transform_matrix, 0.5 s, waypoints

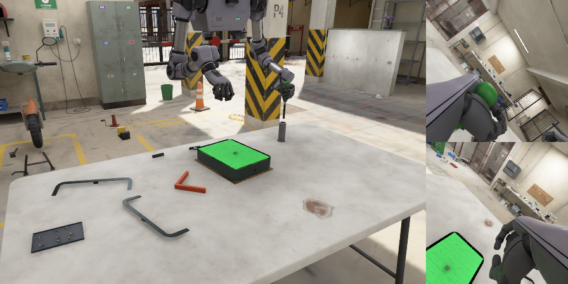R 401 -269 319, 8 2 -100, 98 17 9, 1, tips 15 35 109, 22 58 110, 5 44 74, -11 40 66, -27 38 60. L 324 158 308, 24 -97 5, -97 -24 -3, 0, tips 13 -24 123, 19 -31 116, 5 -43 77, -11 -39 75, -27 -36 72. Base. Camera 1438 -1038 641, -77 53 -37, 57 82 -1
right matrix: -0.174 0.981 0.084 0.401 0.985 0.173 0.018 -0.269 0.003 0.086 -0.996 0.319; gripper: 0.001; thumb: 0.015 0.035 0.109; index: 0.022 0.058 0.110; middle: 0.005 0.044 0.074; ring: -0.011 0.040 0.066; little: -0.027 0.038 0.060
left matrix: -0.045 -0.970 0.240 0.324 0.043 -0.242 -0.969 0.158 0.998 -0.033 0.053 0.308; gripper: 0.000; thumb: 0.013 -0.024 0.123; index: 0.019 -0.031 0.116; middle: 0.005 -0.043 0.077; ring: -0.011 -0.039 0.075; little: -0.027 -0.036 0.072
base: 0.000 0.000 0.000

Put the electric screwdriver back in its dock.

right matrix: -0.174 0.981 0.085 0.401 0.985 0.173 0.019 -0.269 0.004 0.087 -0.996 0.319; little: -0.027 0.037 0.059
left matrix: -0.042 -0.970 0.240 0.325 0.036 -0.241 -0.970 0.156 0.998 -0.032 0.045 0.293; thumb: 0.018 -0.041 0.119; index: 0.018 -0.014 0.101; middle: 0.005 -0.043 0.073; ring: -0.011 -0.040 0.066; little: -0.028 -0.038 0.059
